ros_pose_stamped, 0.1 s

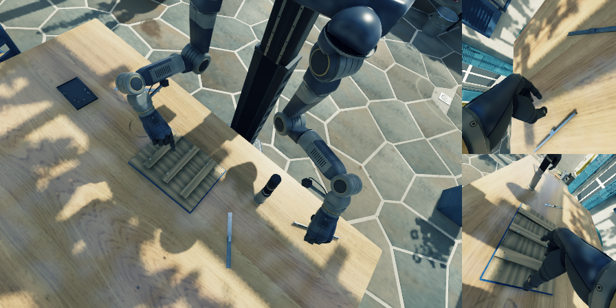R 403 -112 94, 0 0 -100, 11 99 0, 71, tips 15 -12 123, 15 104 124, 6 44 74, -10 40 66, -21 39 59. L 321 507 102, -4 18 -98, -98 -19 1, 10, tips 15 -29 124, 15 -64 125, 6 -44 74, -10 -40 66, -22 -39 59. Base. Camera 660 253 907, -42 -15 -89, -63 76 17
right_pose: {position: {x: 0.4025, y: -0.1120, z: 0.0935}, orientation: {x: -0.056, y: -0.998, z: 0.001, w: 0.001}}
right_gripper: {position: 0.0714}
right_thumb: {thumb_x: 0.0149, thumb_y: -0.0124, thumb_z: 0.1229}
right_index: {index_x: 0.0148, index_y: 0.1043, index_z: 0.1241}
right_middle: {middle_x: 0.0063, middle_y: 0.0437, middle_z: 0.0741}
right_ring: {ring_x: -0.0102, ring_y: 0.0399, ring_z: 0.0658}
right_little: {little_x: -0.0210, little_y: 0.0387, little_z: 0.0595}
left_pose: {position: {x: 0.3211, y: 0.5066, z: 0.1018}, orientation: {x: -0.767, y: 0.635, z: 0.075, w: 0.057}}
left_gripper: {position: 0.0099}
left_thumb: {thumb_x: 0.0152, thumb_y: -0.0291, thumb_z: 0.1245}
left_index: {index_x: 0.0154, index_y: -0.0643, index_z: 0.1253}
left_middle: {middle_x: 0.0062, middle_y: -0.0439, middle_z: 0.0740}
left_ring: {ring_x: -0.0099, ring_y: -0.0402, ring_z: 0.0659}
left_little: {little_x: -0.0217, little_y: -0.0393, little_z: 0.0592}
base: {forward: 0.0000, left: 0.0000, turn_left: 0.000}

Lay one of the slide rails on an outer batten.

right_pose: {position: {x: 0.4025, y: -0.1124, z: 0.0935}, orientation: {x: -0.056, y: -0.998, z: 0.001, w: 0.001}}
right_gripper: {position: 0.0712}
right_thumb: {thumb_x: 0.0155, thumb_y: -0.0121, thumb_z: 0.1227}
right_index: {index_x: 0.0148, index_y: 0.1053, index_z: 0.1240}
right_middle: {middle_x: 0.0061, middle_y: 0.0430, middle_z: 0.0740}
right_ring: {ring_x: -0.0103, ring_y: 0.0403, ring_z: 0.0656}
right_little: {little_x: -0.0207, little_y: 0.0388, little_z: 0.0595}
left_pose: {position: {x: 0.2868, y: 0.5172, z: 0.0803}, orientation: {x: -0.801, y: 0.575, z: 0.130, w: 0.102}}
left_gripper: {position: 0.0101}
left_thumb: {thumb_x: 0.0152, thumb_y: -0.0290, thumb_z: 0.1245}
left_index: {index_x: 0.0152, index_y: -0.0649, index_z: 0.1254}
left_middle: {middle_x: 0.0061, middle_y: -0.0438, middle_z: 0.0743}
left_little: {little_x: -0.0214, little_y: -0.0394, little_z: 0.0590}
base: {forward: 0.0000, left: 0.0001, turn_left: 0.000}
